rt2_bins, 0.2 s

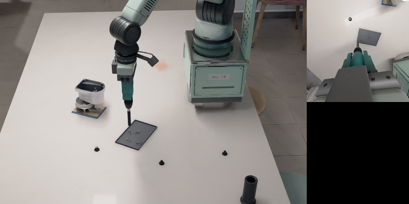R 325 311 235, 0 1 -100, -13 -99 -1, 35. Camera 282 1589 1091, -3 -82 -57, -100 4 -1

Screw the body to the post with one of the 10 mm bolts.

0 152 104 136 127 127 119 255
